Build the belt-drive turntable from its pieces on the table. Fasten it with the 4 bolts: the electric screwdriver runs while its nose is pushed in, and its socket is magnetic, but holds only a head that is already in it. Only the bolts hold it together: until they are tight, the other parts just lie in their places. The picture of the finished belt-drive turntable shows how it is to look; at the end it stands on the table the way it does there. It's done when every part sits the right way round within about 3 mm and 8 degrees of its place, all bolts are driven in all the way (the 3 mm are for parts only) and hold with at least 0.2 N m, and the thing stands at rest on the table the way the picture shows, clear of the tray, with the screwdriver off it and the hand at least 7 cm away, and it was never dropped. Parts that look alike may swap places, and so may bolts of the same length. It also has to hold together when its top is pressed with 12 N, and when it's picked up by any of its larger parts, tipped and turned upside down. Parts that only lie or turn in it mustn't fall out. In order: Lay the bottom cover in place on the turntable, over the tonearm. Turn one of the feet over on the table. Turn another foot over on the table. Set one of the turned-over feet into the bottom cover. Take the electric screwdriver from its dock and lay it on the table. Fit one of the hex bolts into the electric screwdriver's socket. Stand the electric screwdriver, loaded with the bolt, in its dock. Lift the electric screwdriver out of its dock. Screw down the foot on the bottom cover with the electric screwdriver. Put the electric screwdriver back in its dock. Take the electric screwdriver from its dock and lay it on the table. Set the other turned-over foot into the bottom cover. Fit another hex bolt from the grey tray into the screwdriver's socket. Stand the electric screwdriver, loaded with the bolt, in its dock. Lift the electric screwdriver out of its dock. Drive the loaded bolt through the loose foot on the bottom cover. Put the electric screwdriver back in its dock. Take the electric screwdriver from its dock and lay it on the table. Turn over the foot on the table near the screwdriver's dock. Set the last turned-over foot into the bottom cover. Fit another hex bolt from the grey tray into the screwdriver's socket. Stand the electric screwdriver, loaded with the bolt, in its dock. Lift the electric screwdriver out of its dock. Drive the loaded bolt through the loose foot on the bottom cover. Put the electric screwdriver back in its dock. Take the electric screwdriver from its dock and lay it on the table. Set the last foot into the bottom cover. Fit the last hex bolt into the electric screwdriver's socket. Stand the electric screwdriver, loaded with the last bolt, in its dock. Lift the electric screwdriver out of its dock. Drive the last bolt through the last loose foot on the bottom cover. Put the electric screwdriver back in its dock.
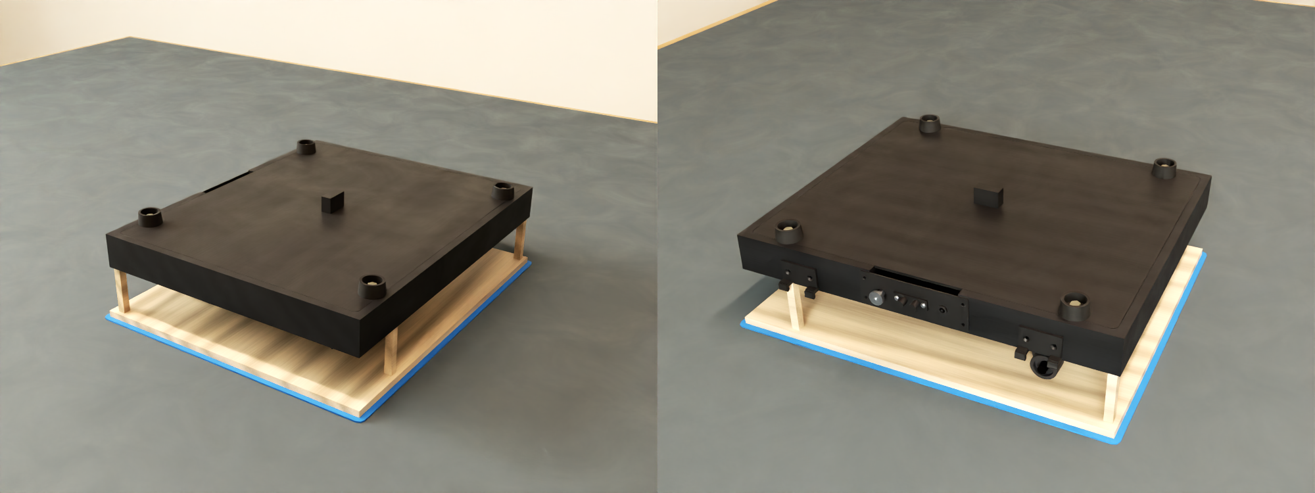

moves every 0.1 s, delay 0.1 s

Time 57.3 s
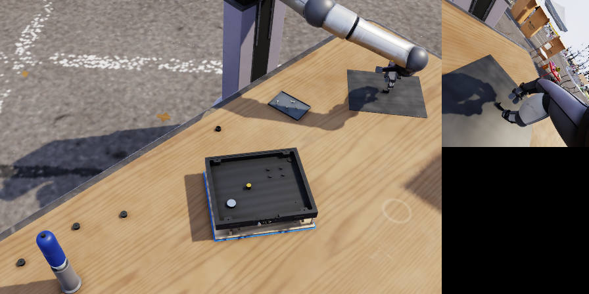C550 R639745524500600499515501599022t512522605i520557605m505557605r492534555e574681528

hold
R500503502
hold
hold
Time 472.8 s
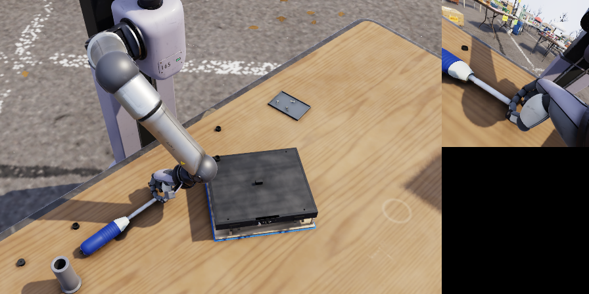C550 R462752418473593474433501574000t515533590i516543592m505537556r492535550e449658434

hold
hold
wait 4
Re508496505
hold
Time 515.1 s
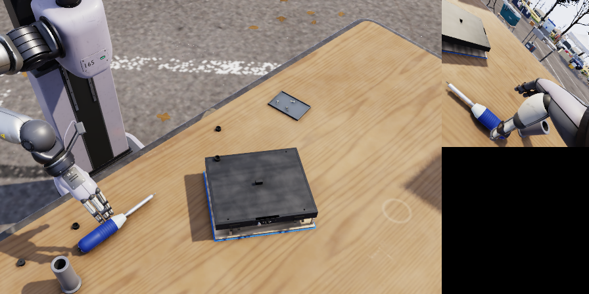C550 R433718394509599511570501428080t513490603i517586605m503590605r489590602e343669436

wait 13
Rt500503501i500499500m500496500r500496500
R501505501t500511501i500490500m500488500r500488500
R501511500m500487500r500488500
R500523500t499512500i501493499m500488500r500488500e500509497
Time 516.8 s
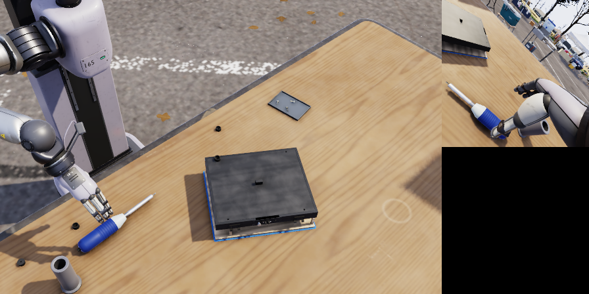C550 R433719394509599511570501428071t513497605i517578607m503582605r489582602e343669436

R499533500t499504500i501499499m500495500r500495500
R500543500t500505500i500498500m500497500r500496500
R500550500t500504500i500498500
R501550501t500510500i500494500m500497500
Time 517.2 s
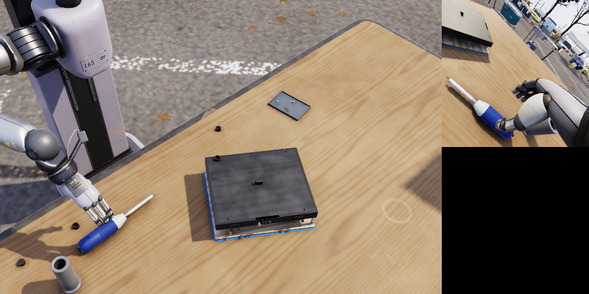C550 R433729393509599511570502428057t513505605i518574605m504574605r489574602e344672435

R501547501t501516499i500491500m500495500
R502540501t500498500i500501500m500499500
R501534501i500504500m500501500
R501527501
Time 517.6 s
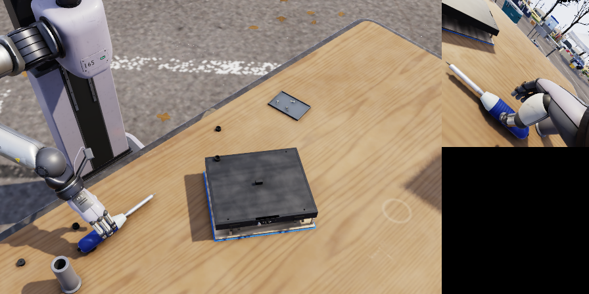C550 R433743393509599511570502429045t513512605i518570606m504571605r489573602e348674433

R501520502
R501513502m500501500
hold
hold
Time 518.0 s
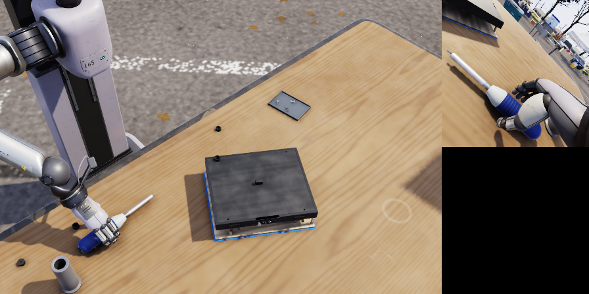C550 R433749394509599511570502428054t512506605i518573605m504572605r489573602e349675432

Rt500503500i500497500m500497500r500497500
Rt500504500i500496500m500495500r500495500
Rt500504500i500496500m500495500r500495500
Rt500504500i500495500m500495500r500495500
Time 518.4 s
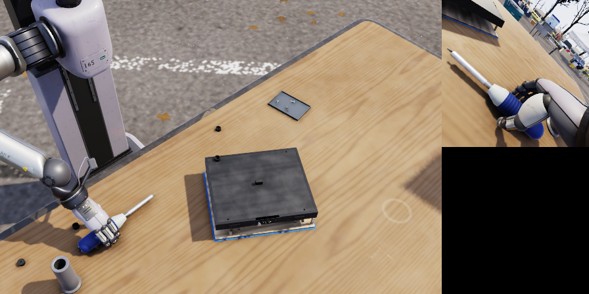C550 R433750394509599511570501429048t513509605i518570605m504569605r489570602e350675432

Rt500504500i500495500m500495500r500495500
Rt500504500i500496500
Rt500501500i500499500m499500500
Rt500506499i500496499m500498500
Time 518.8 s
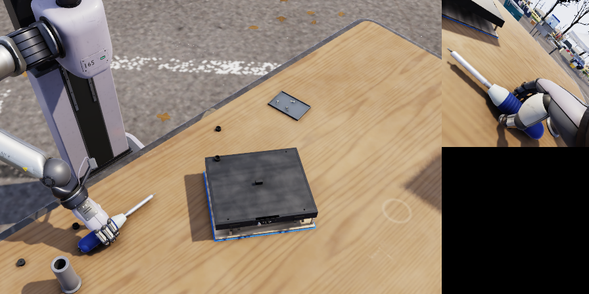C550 R433750394509599511570501429038t513513605i518565606m504564605r489564602e350675432

Rt501511498i500493499m500497499r500494500
Rt501515497i500491498m500495499
Rt501515497i500492499m500496499
hold
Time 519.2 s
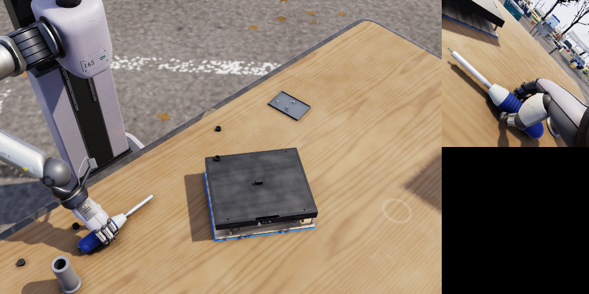C550 R433750394509599511570501429031t513517604i518561605m503561605r489561603e349675432

Rt501516497i499491499m500495500
Rm500495499
hold
Ri500491498
Rr500497499
Rt501517496
hold
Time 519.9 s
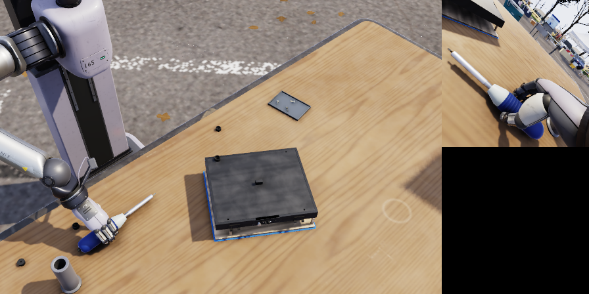C550 R433750394509599511570501429031t513517604i518560605m503561605r489561602e349675432

hold
hold
hold
hold
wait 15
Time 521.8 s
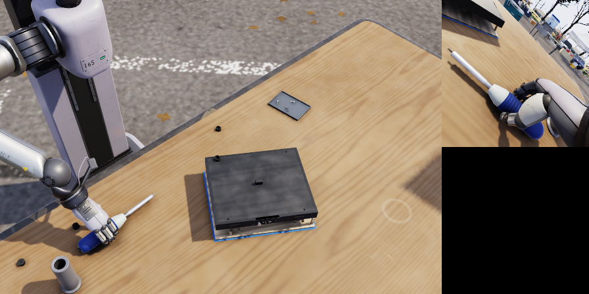C550 R433750394509599511570501429031t513517604i518560605m503561605r489561602e349675432

hold
hold
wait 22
Rm501496499
hold
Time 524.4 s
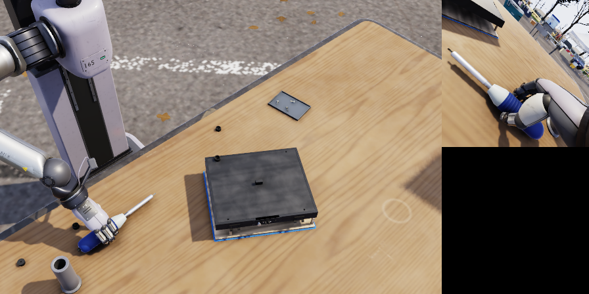C550 R433750394509599511570501429031t513517604i518560605m504561605r489561602e349675432

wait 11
R500498501
R501492501
R501484500
R501469500m499496499e491496505
R501455500498500501500r501498500
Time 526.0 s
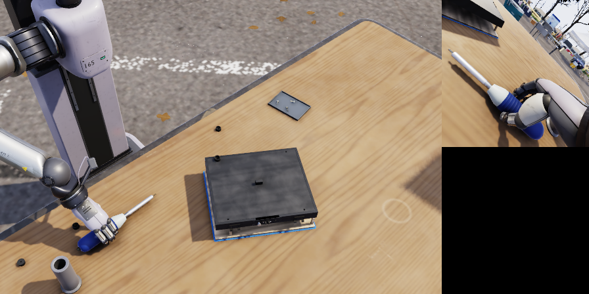C550 R433748394509599511570502429031t513517604i518560605m504561605r489561602e349674432

R501441501496501504500
R502431501493501508500
R501427500489501513500r500497499e503472508
R500428499486501517500m501496499
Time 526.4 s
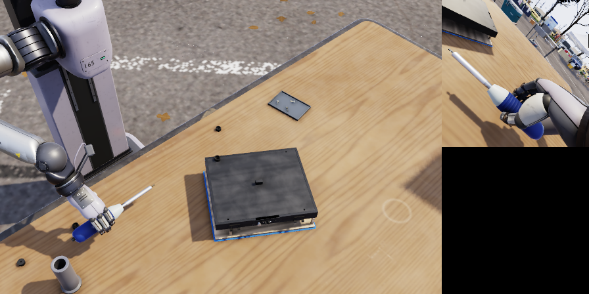C550 R433731393505600507569502428031t513517604i518560605m503561605r490561602e347669435

R499432497484501519500
R499437495483501520500
R499444495482501520500t500517496r500498500
R499451494482501521500
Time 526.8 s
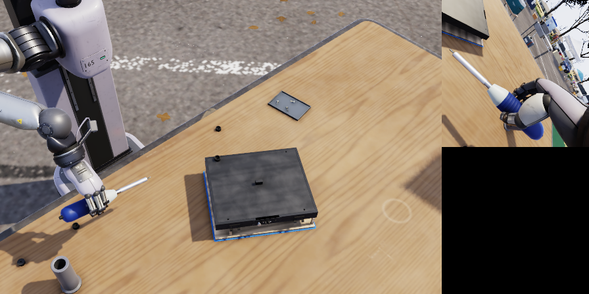C550 R433711391486599491568503427031t513517604i518560605m504561605r490560602e352658437

R498458493482501521500
R498465492482501521500
R497470492482501520500e524479509
R497474491482501520500
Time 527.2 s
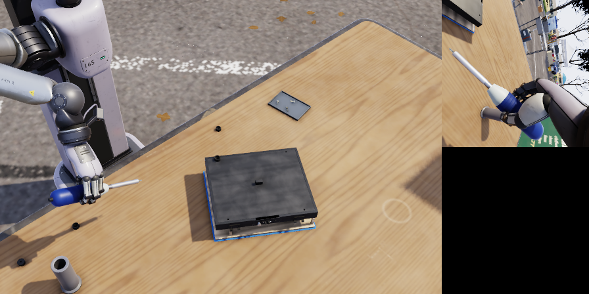C550 R431699388465590473567503426031t513517604i518560605m504561605r490561602e360649441

R496477491482501520500
R496478490482502521500
R496479490482502521500r500497499
R496479490482501521500
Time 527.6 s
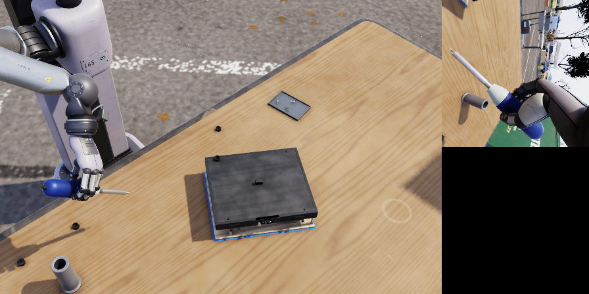C550 R430692384448574458565503424031t513517604i518560605m504561605r490561602e367644444

R494481487482501521500i500490497e521491506
R492483484482501520500
R490488478482501520500t499517496r500498500
R488492474483501519500i499491498
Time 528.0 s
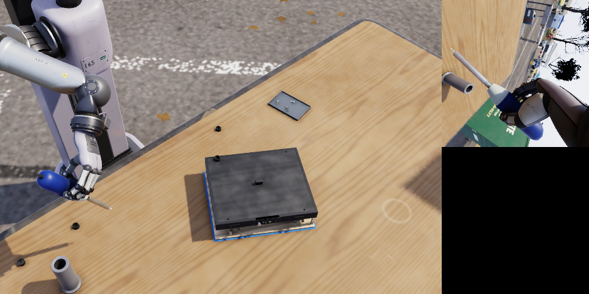C550 R427686380433552447563502423031t514517604i518560605m504560605r489560602e373641445

R486496470484501518500
R485499468486501516500
R485501470488501514500
R487502473490500512500t498516496
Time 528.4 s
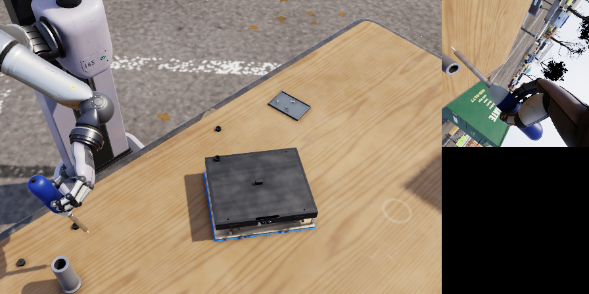C550 R423685370425530441562501422031t514517604i517560605m504561605r489560602e378642444

R489501478491500510500i500490498e507508492
R491500483493500508500
R494499489
Rr501497499
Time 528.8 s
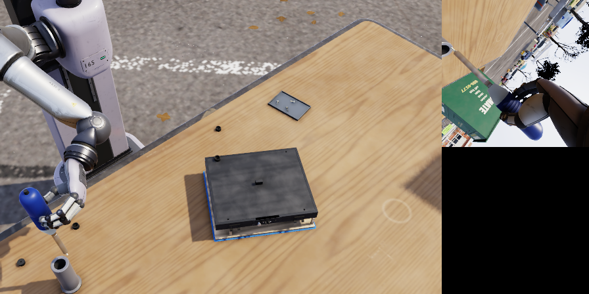C550 R420685363422517439562501421031t514517604i518560605m504561605r489560602e380644442

hold
hold
Rr500498500
hold
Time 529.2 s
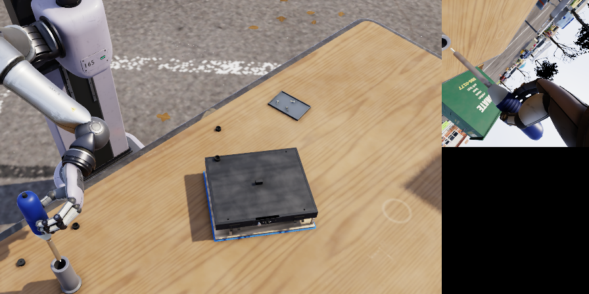C550 R419685361422515439562501421031t514517604i518560605m504560605r490560602e380645442

hold
hold
Rr500497499
Rt497516496
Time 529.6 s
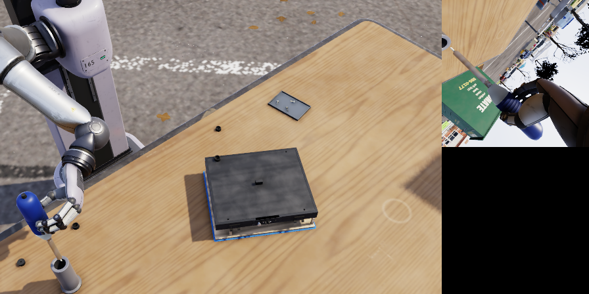C550 R419685361422515439562501421031t514517604i518560605m504561605r490560602e380645442

hold
hold
Rr500498500
hold
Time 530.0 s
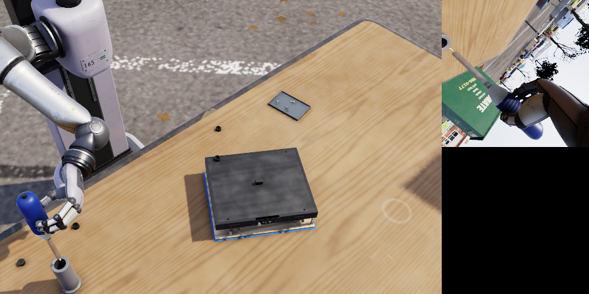C550 R419685361422515439562501421031t513517604i518560605m504561605r490560602e380645442

hold
Rt499516496r500497499
hold
hold
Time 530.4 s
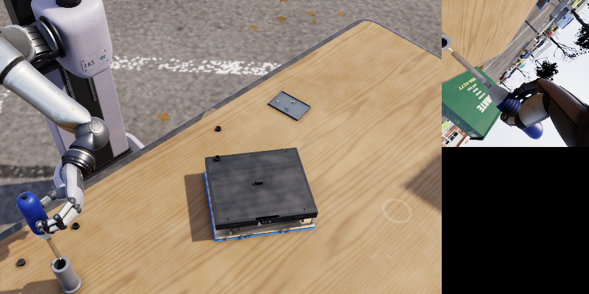C550 R419685361422515439562501421031t513517604i518560605m504561605r490560602e380645442

hold
hold
hold
hold
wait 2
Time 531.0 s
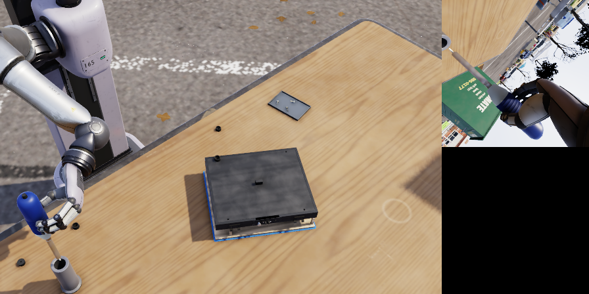C550 R419685361422515439562501421031t513517604i518560605m504561605r490560602e380645442

hold
hold
R500498502
hold
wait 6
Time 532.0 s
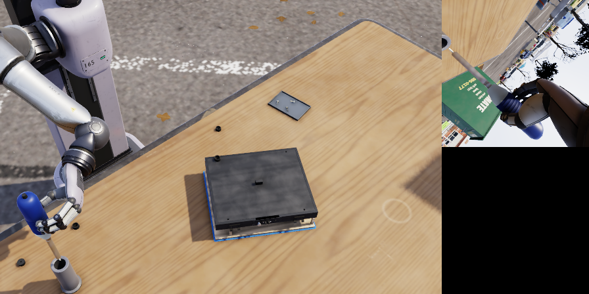C550 R419685361422515439562501421031t513517604i518560605m504561605r490560602e380645442

hold
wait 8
Rt500516496
hold
Rr500498500
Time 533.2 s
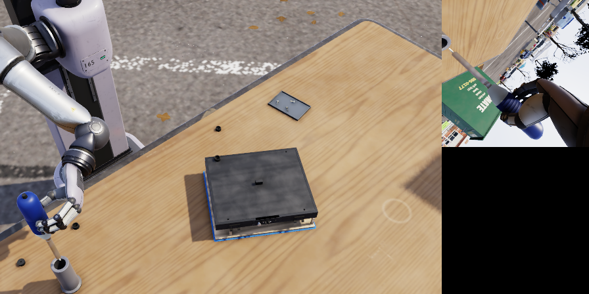C550 R419685361422515439562501421031t513517604i518560605m504561605r490560602e380645442

Rt499516496
Rt498516496
Rr500497499
hold
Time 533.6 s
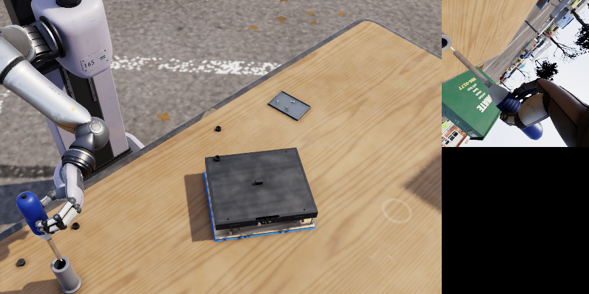C550 R419685361422515439562501421031t513517604i518560605m504561605r490560602e380645442

hold
Rr500498500
hold
hold
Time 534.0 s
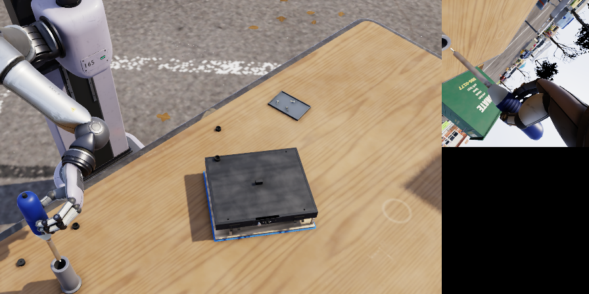C550 R419685361422515439562501421031t513517604i518560605m504561605r490560602e380645442

hold
hold
Rr501497499
hold
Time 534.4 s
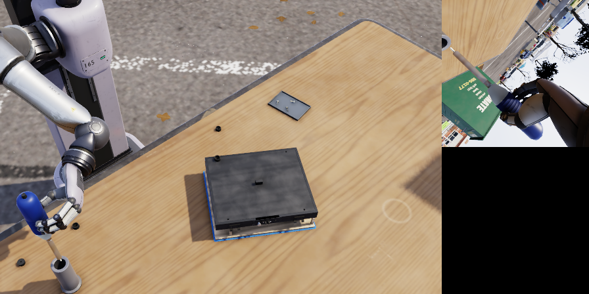C550 R419685361422515439562501421031t513517604i518560605m504561605r490560602e380645442

hold
Rr500498500
hold
hold
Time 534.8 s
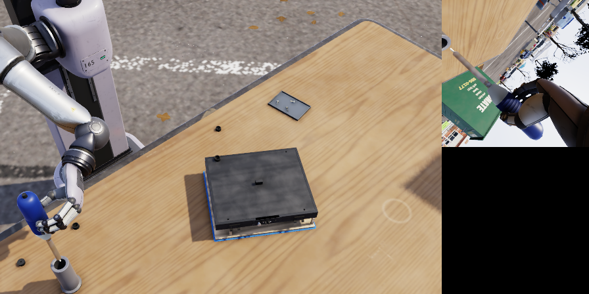C550 R419685361422515439562501421031t513517604i518560605m504561605r490560602e380645442

Rr500497499
hold
hold
R499504502
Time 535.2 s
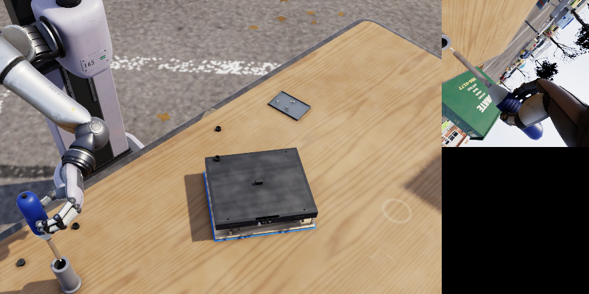C550 R419685361422515439562501421031t513517604i518560605m504561605r490560602e380645442

R497511502500500501500r500498500
R497525502
R498536501
R500545501t498516496r500497499e511519487
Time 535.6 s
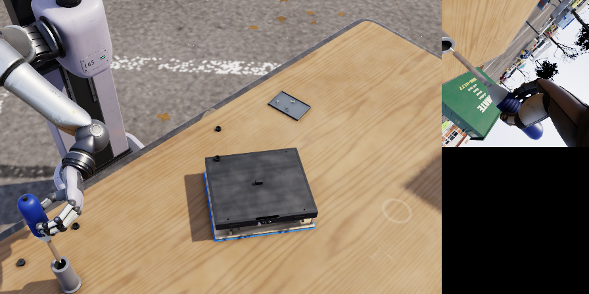C550 R418690361422515439562501421031t513517604i518560605m504561605r490560602e381646441

R501549502
R500547502
R499544502
R499536502r500498500
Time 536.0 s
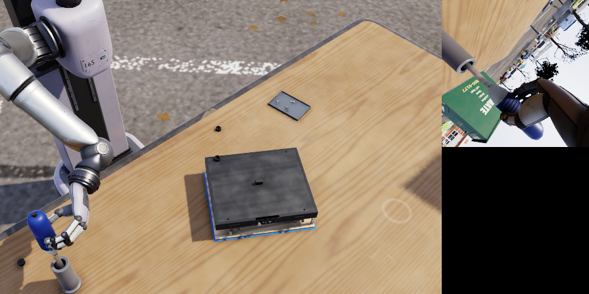C550 R419704361422514439562501421031t513517604i518560605m504561605r490560602e385653437

R499528502
R500518502
hold
Rr500497499
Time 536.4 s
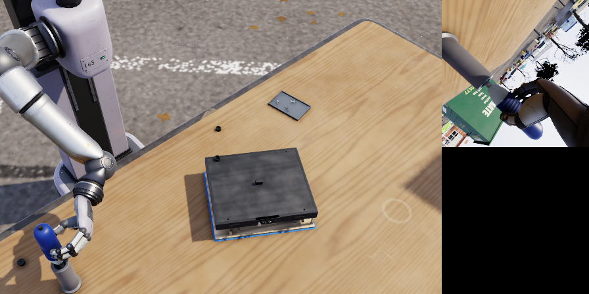C550 R418714361422514439562501421031t513517604i518560605m504561605r490560602e388656435

hold
hold
Rt497516496
Rr500498500
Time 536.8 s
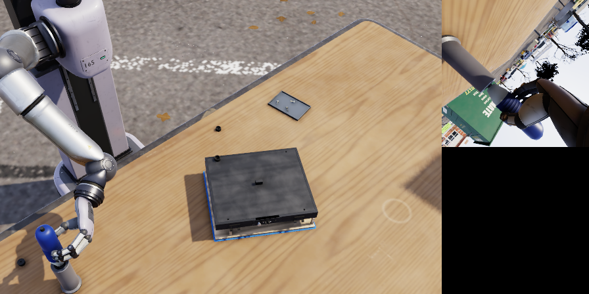C550 R418714361422514439562501421031t513517604i518560605m504561605r490560602e388656435

hold
hold
Rt499516496
hold
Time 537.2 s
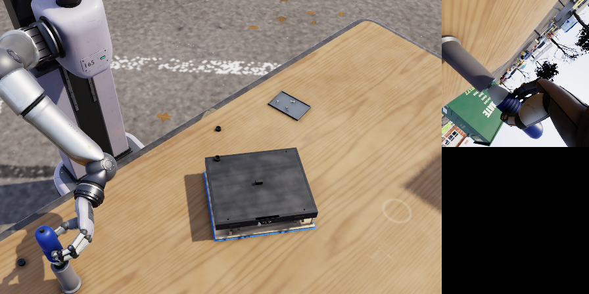C550 R418714361422514439562501422031t512517604i518560605m504561605r490561603e388656435

Rr501497499
hold
hold
hold
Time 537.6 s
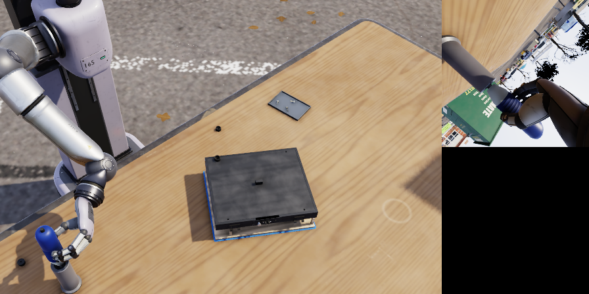C550 R418714361422514439562501421031t512517604i518560605m504561605r490561602e388656435

hold
hold
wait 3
Rr500498499
hold
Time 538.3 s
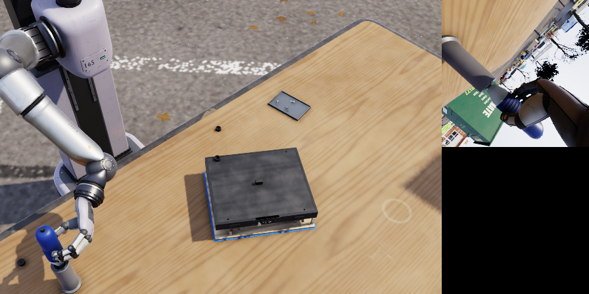C550 R418714361422514439562501421031t512517604i518560605m504561605r490561602e388656435

Rt500516497
Rr500498500
Rr500499500
Rt499516496
